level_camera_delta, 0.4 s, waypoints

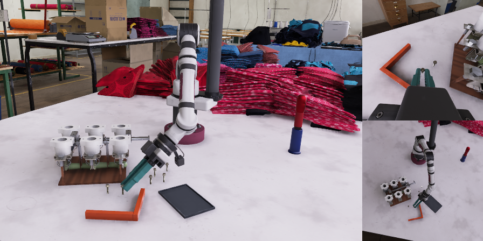R -141 457 837, -67 67 -32, -43 1 90, 11. Camera 495, 1 30 95, 100 -3 0

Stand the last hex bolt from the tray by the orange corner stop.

R499513500499501501489
